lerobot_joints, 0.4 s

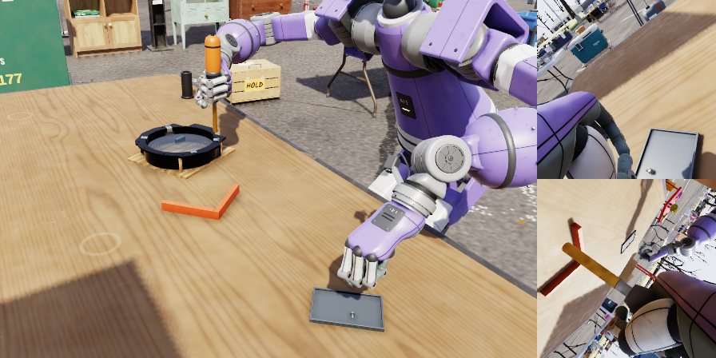R joints 77 76 -52 121 -58 19 41, 544 -170 204, 94 30 -16, -33 92 -20, 0, tips 36 63 103, 20 36 71, 5 33 72, -9 29 68. L joints 61 83 -39 110 53 -48 42, 520 402 62, 8 2 -100, -99 -8 -8, 0, tips 18 -40 106, 19 -53 107, 7 -44 69, -10 -41 61. Torso joints 331. Base. Camera 944 815 531, -47 -76 -45, -86 51 2
{"right_j1.pos": 77.5, "right_j2.pos": 76.4, "right_j3.pos": -52.0, "right_j4.pos": 121.2, "right_j5.pos": -57.9, "right_j6.pos": 19.2, "right_j7.pos": 40.9, "right_grip.pos": 0, "right_thumb_x.pos": 35.8, "right_thumb_y.pos": 63.0, "right_thumb_z.pos": 102.8, "right_index_x.pos": 19.9, "right_index_y.pos": 35.8, "right_index_z.pos": 70.9, "right_middle_x.pos": 5.5, "right_middle_y.pos": 33.3, "right_middle_z.pos": 71.6, "right_ring_x.pos": -8.8, "right_ring_y.pos": 29.3, "right_ring_z.pos": 67.7, "left_j1.pos": 60.8, "left_j2.pos": 82.7, "left_j3.pos": -39.4, "left_j4.pos": 110.2, "left_j5.pos": 52.8, "left_j6.pos": -47.7, "left_j7.pos": 41.9, "left_grip.pos": 0, "left_thumb_x.pos": 17.7, "left_thumb_y.pos": -40.0, "left_thumb_z.pos": 105.6, "left_index_x.pos": 19.0, "left_index_y.pos": -53.3, "left_index_z.pos": 107.4, "left_middle_x.pos": 6.8, "left_middle_y.pos": -44.0, "left_middle_z.pos": 69.3, "left_ring_x.pos": -10.1, "left_ring_y.pos": -41.3, "left_ring_z.pos": 61.4, "t1.pos": 331.3, "forward.pos": 0.0, "left.pos": 0.0, "turn_left.pos": 0.0}

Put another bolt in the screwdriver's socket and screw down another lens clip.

{"right_j1.pos": 97.8, "right_j2.pos": 60.9, "right_j3.pos": -64.0, "right_j4.pos": 118.8, "right_j5.pos": -104.7, "right_j6.pos": 23.8, "right_j7.pos": 92.8, "right_grip.pos": 0, "right_thumb_x.pos": 34.1, "right_thumb_y.pos": 66.0, "right_thumb_z.pos": 101.4, "right_index_x.pos": 20.6, "right_index_y.pos": 42.9, "right_index_z.pos": 55.1, "right_middle_x.pos": 5.9, "right_middle_y.pos": 42.4, "right_middle_z.pos": 56.7, "right_ring_x.pos": -9.7, "right_ring_y.pos": 40.3, "right_ring_z.pos": 50.8, "left_j1.pos": 60.3, "left_j2.pos": 78.7, "left_j3.pos": -37.8, "left_j4.pos": 108.6, "left_j5.pos": 41.8, "left_j6.pos": -35.1, "left_j7.pos": 39.5, "left_grip.pos": 0, "left_thumb_x.pos": 17.7, "left_thumb_y.pos": -40.2, "left_thumb_z.pos": 105.2, "left_index_x.pos": 18.9, "left_index_y.pos": -52.9, "left_index_z.pos": 106.5, "left_middle_x.pos": 6.8, "left_middle_y.pos": -44.0, "left_middle_z.pos": 69.2, "left_ring_x.pos": -10.1, "left_ring_y.pos": -41.3, "left_ring_z.pos": 61.4, "t1.pos": 331.5, "forward.pos": 0.0, "left.pos": 0.0, "turn_left.pos": 0.0}
